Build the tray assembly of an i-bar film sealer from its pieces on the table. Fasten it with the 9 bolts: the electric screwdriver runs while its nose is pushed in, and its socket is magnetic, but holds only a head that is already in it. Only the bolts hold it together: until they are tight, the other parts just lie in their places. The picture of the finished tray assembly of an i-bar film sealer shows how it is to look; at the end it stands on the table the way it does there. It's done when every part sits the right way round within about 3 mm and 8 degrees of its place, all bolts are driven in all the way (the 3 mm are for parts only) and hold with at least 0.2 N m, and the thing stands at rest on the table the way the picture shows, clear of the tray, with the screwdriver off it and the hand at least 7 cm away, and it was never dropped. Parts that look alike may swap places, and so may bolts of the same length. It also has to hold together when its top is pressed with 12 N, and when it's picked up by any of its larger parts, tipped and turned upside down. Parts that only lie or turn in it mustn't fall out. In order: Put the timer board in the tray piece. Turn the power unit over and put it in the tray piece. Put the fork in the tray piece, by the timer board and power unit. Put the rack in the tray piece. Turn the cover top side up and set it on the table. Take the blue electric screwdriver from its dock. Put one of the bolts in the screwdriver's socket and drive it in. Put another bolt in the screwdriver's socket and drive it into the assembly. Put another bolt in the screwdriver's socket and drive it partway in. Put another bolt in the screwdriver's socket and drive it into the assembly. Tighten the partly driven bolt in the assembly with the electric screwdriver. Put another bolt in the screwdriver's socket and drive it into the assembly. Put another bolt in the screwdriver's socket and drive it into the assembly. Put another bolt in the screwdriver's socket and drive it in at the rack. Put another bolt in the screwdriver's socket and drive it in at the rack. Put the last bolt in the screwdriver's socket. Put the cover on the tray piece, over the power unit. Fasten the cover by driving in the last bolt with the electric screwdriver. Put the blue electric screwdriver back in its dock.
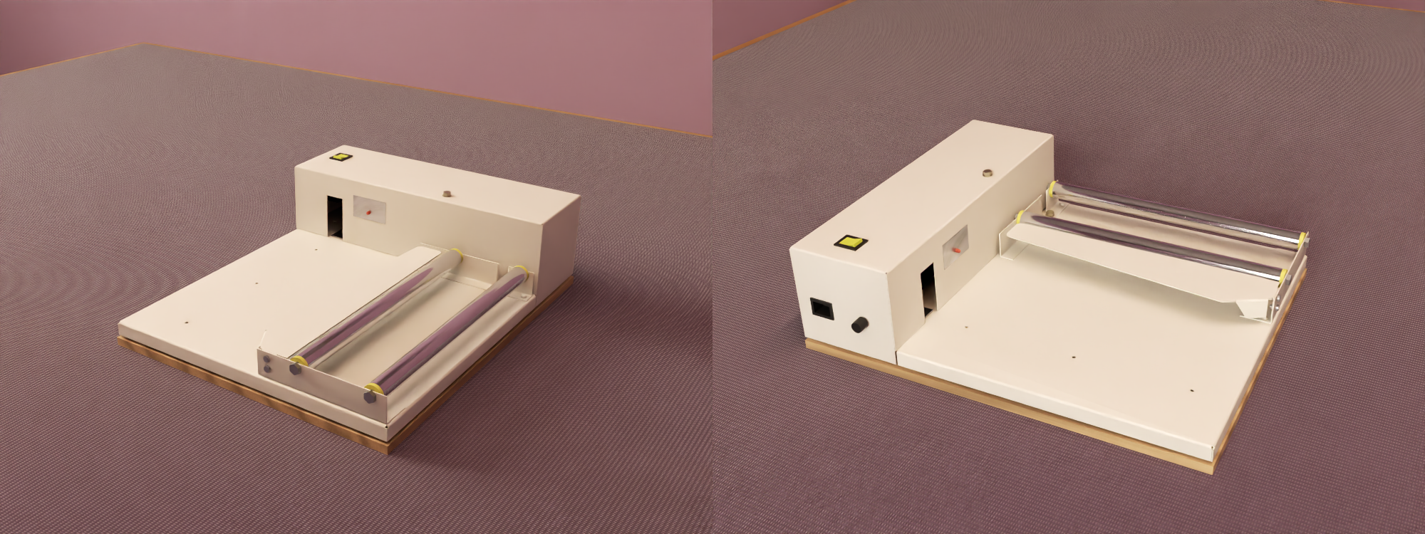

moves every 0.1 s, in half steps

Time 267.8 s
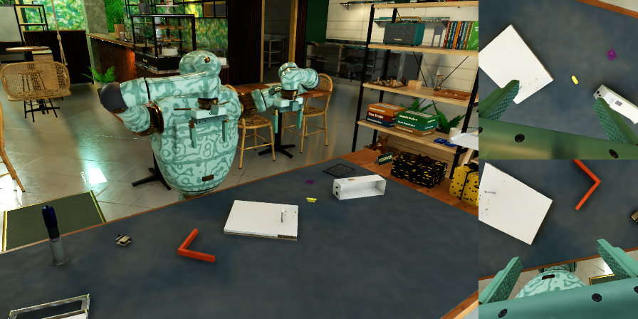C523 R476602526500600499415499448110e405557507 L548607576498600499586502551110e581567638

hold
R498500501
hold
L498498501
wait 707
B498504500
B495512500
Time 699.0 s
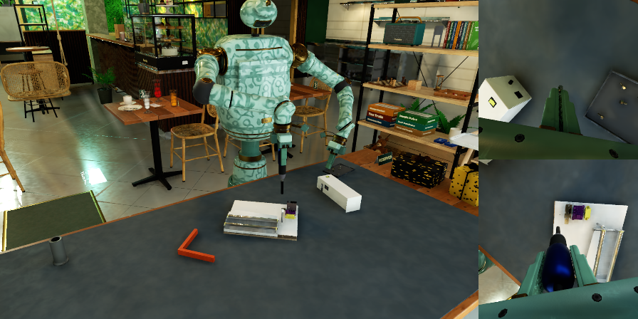C523 R543630556505600501513500401035e469562555 L606672626462589475552543574002e639586701

R470468581506466488500 L412482445512436548500
R479468590507462486500 L414482446517438549500
R497466592506460484500 L414480446521442552500
R515464591506460484500 L414476446521444554500
R536464585503460483500 L418478448523448553500
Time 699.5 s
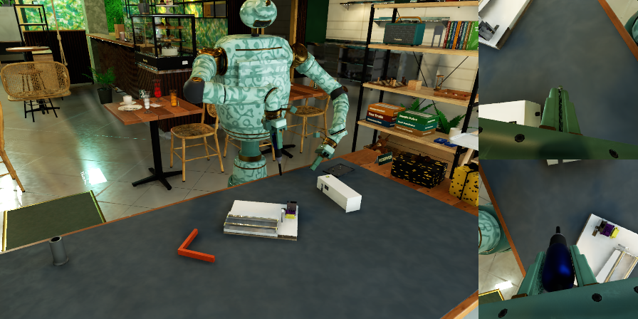C523 R541621579517598508546500411035e461561555 L582666611441572463484535592002e633595694

R552466581501462484500 L420478449528450553500
R559474572502468486500 L430480456526458550500
R558484556500474487500 L442482463522468541500
R548496539499482489500 L459488475516478528500
R535506527501488493500 L473492484509486518500
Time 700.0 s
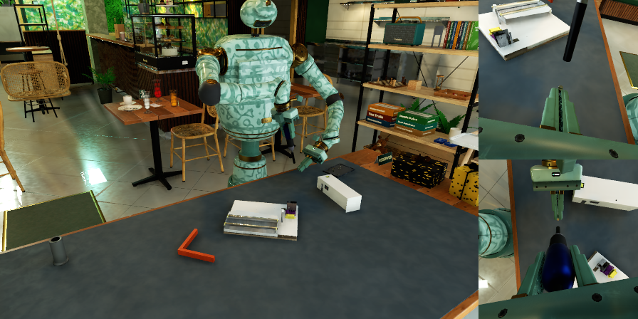C523 R555618595525596514566493425035e474563556 L567662601430556456449503586002e627602688

R520510515 L488496494504494509500
R510510506
hold
hold
hold
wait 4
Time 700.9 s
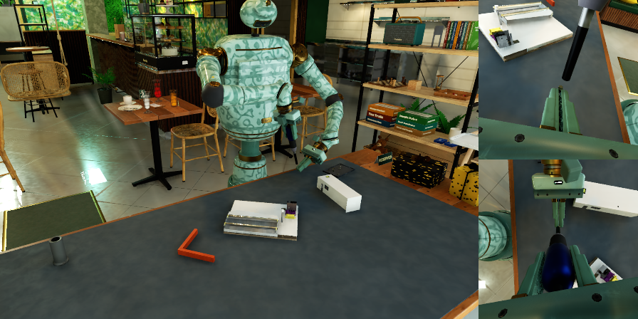C523 R557619596525596514567493426035e477565557 L566662600429555455447501585002e626602687

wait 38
L500500500500500500497
L500498500
L498494501
L499490503
L497486504
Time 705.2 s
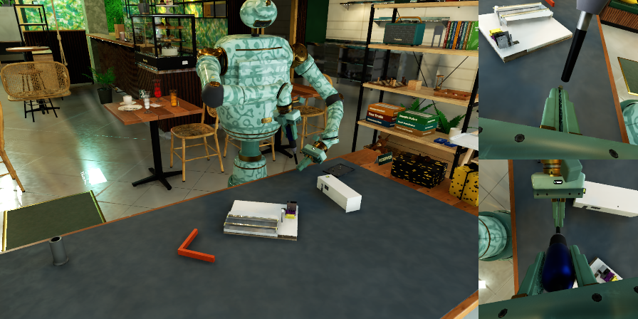C523 R557619596525596514567493426035e477565557 L566661600429555455447501585002e626602688

L497486504
L496486502
L496488502
L496490500
L497494499
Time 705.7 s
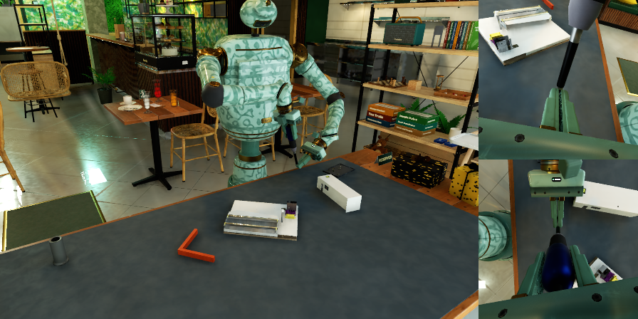C523 R557620596525596514567493426035e477565557 L566658600429555455447501585002e628600688

L500496500
L500496500
hold
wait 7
L499498498
L502496499
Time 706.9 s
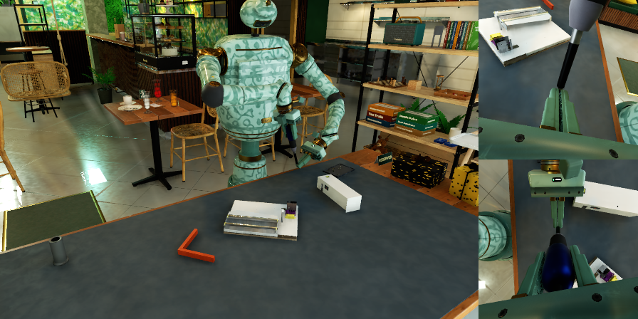C523 R557619596526596514567493426035e477565557 L566657600429555456447501585002e628600688

hold
L502496504
L500496504498500501500
R498500501502510504500 L497498504
R499500498504526505500 L495498503
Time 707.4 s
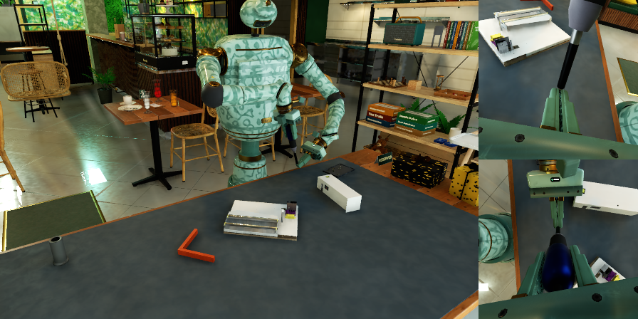C523 R557619596526595515565494424035e476565557 L566657601429555455447502585001e628600688

R499500498507534505500 L496500500
R500498500507538505500 L496500497
R501498502507540505500 L498498496
R503498501512542506500 L501498497
R501498502514546507500 L503496501
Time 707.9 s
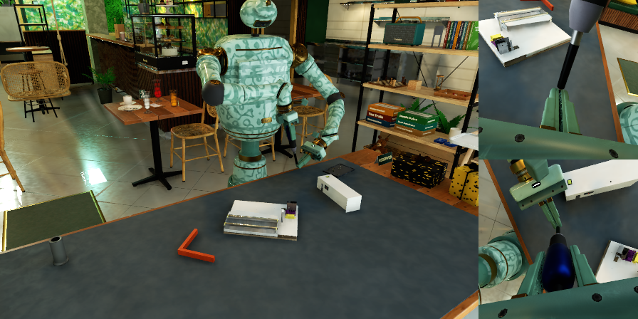C523 R558619595525596514531506405035e477564556 L566657600429554455448502585002e628600688

R501498502514552507500
R499498503515556508500 L500496504
R499498503516560510500 L498498505
R501498502516562510500 L497500504
R500496500514564511500
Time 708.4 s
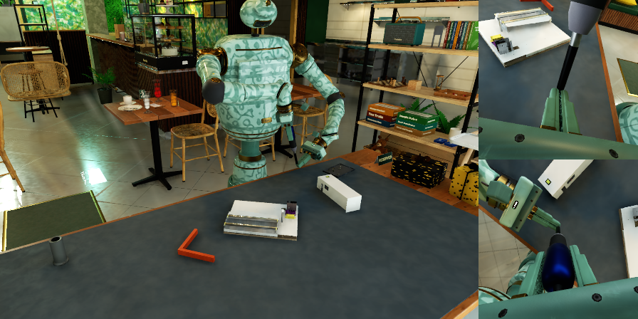C523 R558619595524596515476520405035e477562556 L566657600429554455447502585001e628600688

R500496500513562509500 L496502502
R500496500515562508500 L497502499
R499496498515560508500 L500500500
R502494499512556507500 L502498499
R500496500505526502500 L503498501
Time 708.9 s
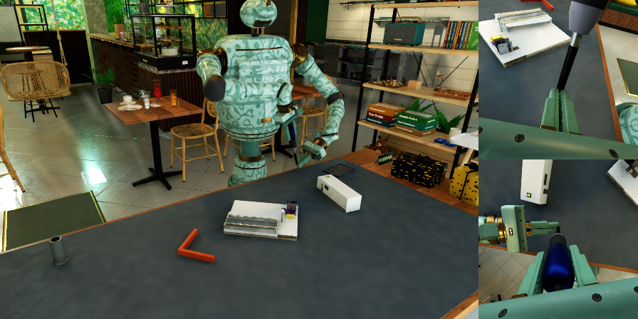C523 R558619594524596514431527433035e478560556 L566657600429554455447502585002e628600688

R500496500496490497500
R497496499494480496500 L499500503
hold
hold
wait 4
R500496500
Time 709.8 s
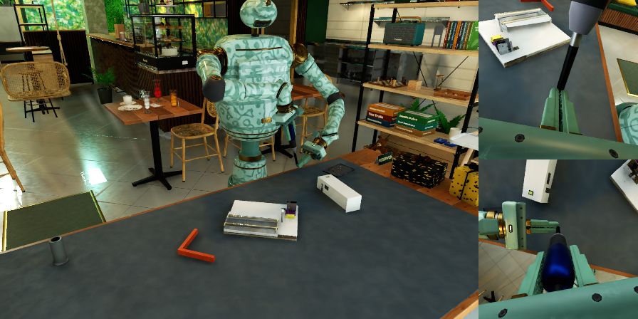C523 R558619594524596515438527426035e478560556 L566657600429554455447502585002e628600688

hold
hold
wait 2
L499500503501500497515
L499500503501500497510
L500500500500500500500
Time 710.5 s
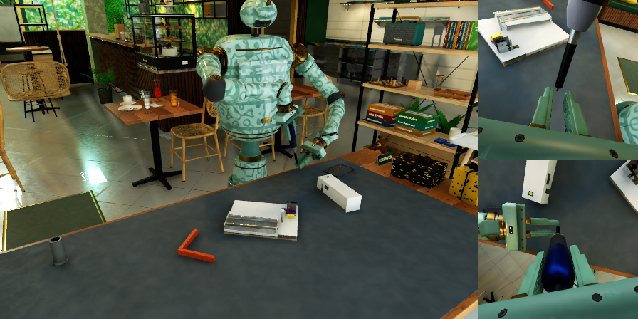C523 R558619594524596514438527426035e478559555 L566657600430555455447502585017e628600688

hold
hold
hold
hold
hold
hold
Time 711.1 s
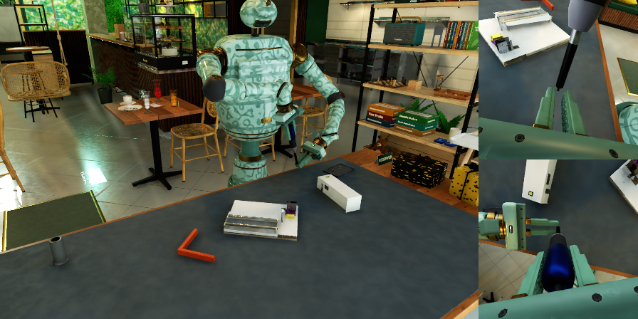C523 R558619594524596514438526426035e478559555 L566657600429555455447501585012e628600688

hold
hold
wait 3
R497492499
R496488497 L502498504496504497500
R494482492498498501500 L506500508491510491500
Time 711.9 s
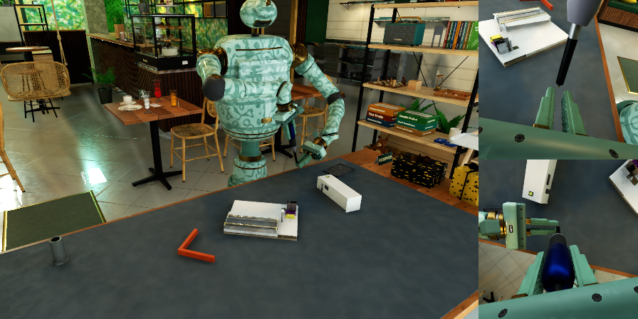C523 R558618594524596514438526426035e478559555 L566657601429555456449504586012e628600688

R492482484496492502500 L514504515482518482500
R492486469495486503500 L525508524473528471500
R492498451491480504500 L531512532464538462500e517484516
R491514429487472506500 L538516537459548455500
R489526417486466507500 L540516538455554453500
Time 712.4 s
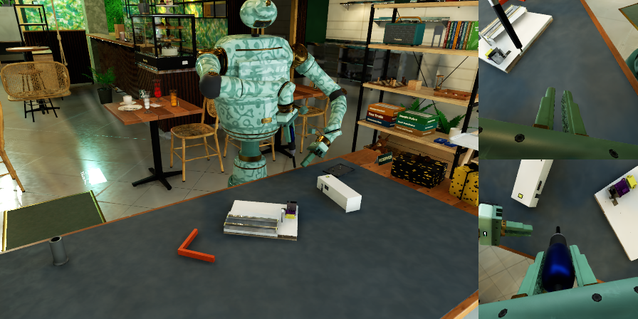C523 R555618581517598510452518414035e475557555 L574660609434564460487542590012e632597692

R489530412484462508500 L546516540455558453500
R490530409485460510500 L544514541458560454500
R492530409485458511500 L548514544460564453500
R492530413487460511500 L547514542461566455500
R492530418489464510500 L546514540461568456500
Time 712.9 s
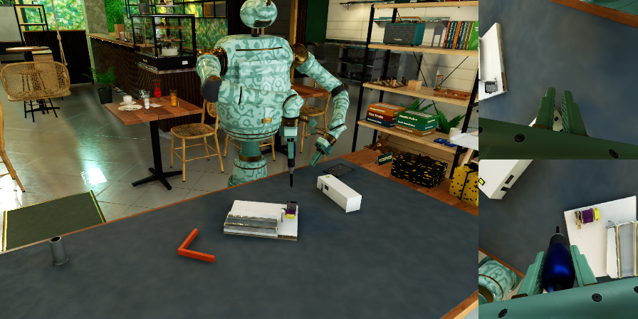C523 R553626560506600504483505402035e476560555 L585664619443575468549563560012e635592699

R491528429489468510500 L544512541464570457500
R493526448492476506500 L545512543467572458500
R496522469495484504500 L545514543468572460500
R499516483496492502500 L545514543470574461500
R499508494 L545512543474576464500
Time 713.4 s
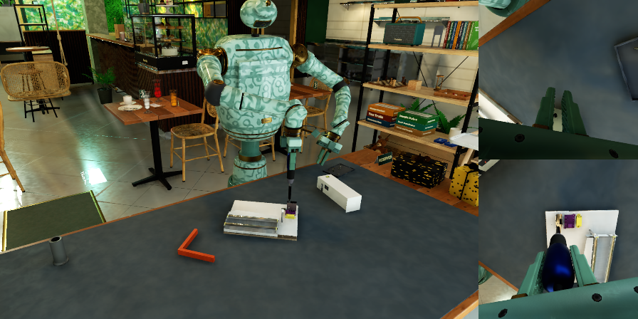C523 R552634548500600499503499400035e480564557 L600669632456587478590541485012e638587705

L546514545476580465500
L546514545477580467500
L548512544480580467500
L545510543483582468500
L546512545485584469500
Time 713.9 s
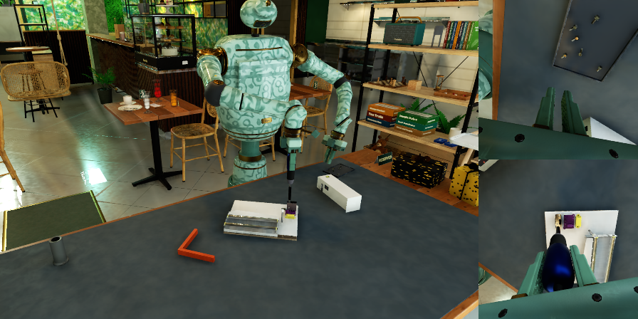C523 R551634548500600498502498400035e479564557 L613673643471595488559508420012e640581709

L546512545487584473500
L548512544491584476500
L546512545493586477500
L545510543496586478500
L544510541497584479500
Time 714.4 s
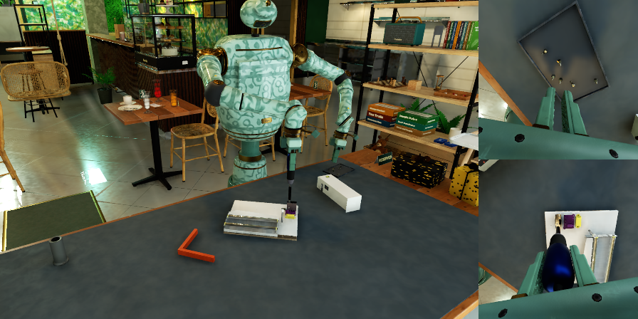C523 R551634548500600498502498400035e479564557 L626676653487599498485496401012e641577713

L541512540500580482500
L535514536501572484500
L529516528501556488500
L522516523503540492500
L513514514502522495500
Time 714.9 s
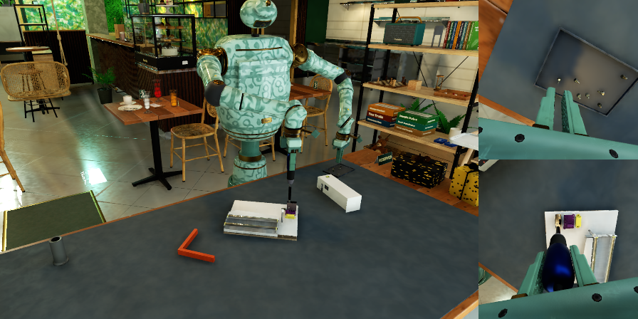C523 R551634548500600498502498400035e479564557 L634680661498600504437502423012e641576714

L504508505501508497500
L501504502500502500500
hold
hold
hold
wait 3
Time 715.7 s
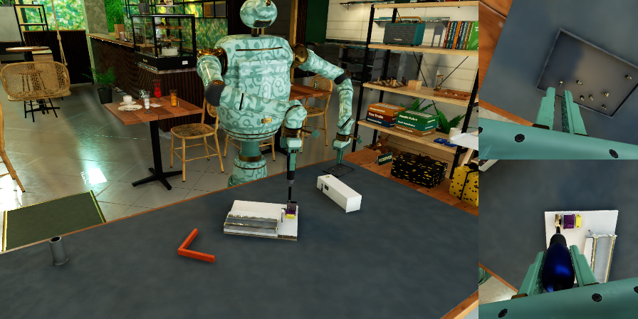C523 R551634548500600498502498400035e480564557 L634681661498600504435502424012e641576714

hold
hold
hold
hold
hold
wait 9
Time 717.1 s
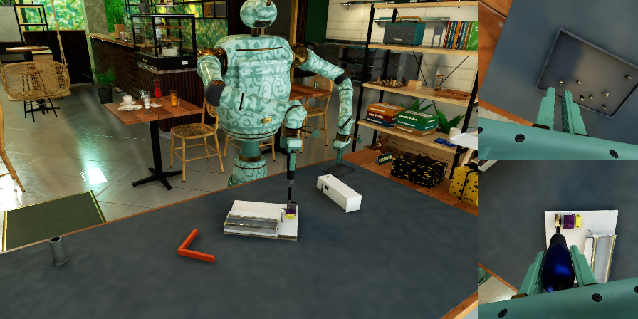C523 R551634548500600498502498400035e480564557 L634681661498600504435502424012e641576714

hold
hold
hold
hold
hold
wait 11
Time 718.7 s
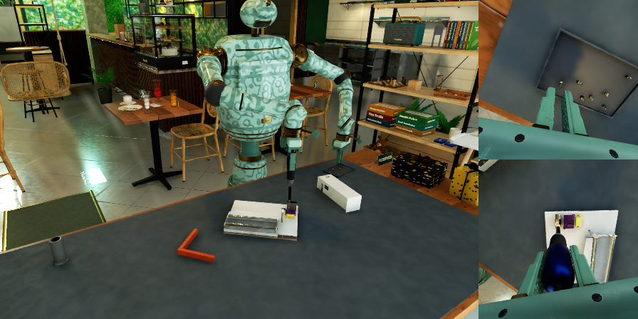C523 R551634548500600498502498400035e480564557 L634681661498600504435502424012e641576714

hold
hold
hold
hold
hold
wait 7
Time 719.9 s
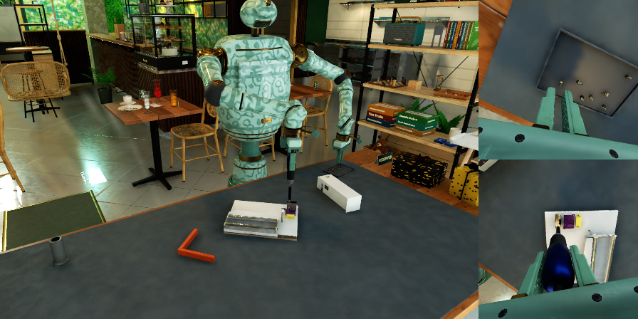C523 R551634548500600498502498400035e480564557 L634681661498600504435502424012e641576714

hold
hold
hold
hold
hold
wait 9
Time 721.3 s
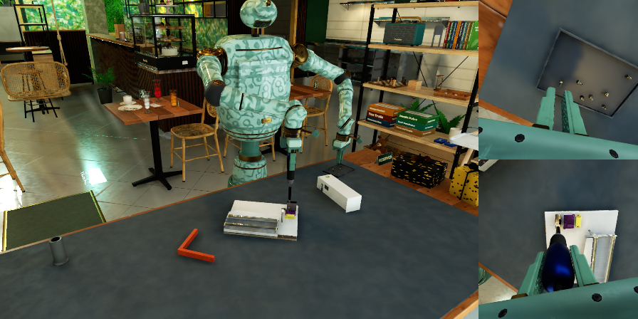C523 R551634548500600498502498400035e480564557 L634681661498600504435502424012e641576714

R498502501 L501502497
R498506501 L503504496499498498500
R498508501 L504508494498496496500
R500506500 L504508494
R500506500 L506508495499496498500
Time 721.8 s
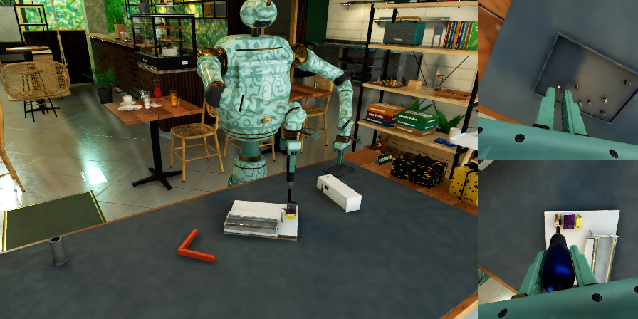C523 R551636547500600499502499400035e480565557 L635682660500600503437502423012e641578713

R500506500 L506508495496496497500
R499508503 L506508495
R498508501 L503508496499498498500
R498508501 L500510500
R498508501 L499508503
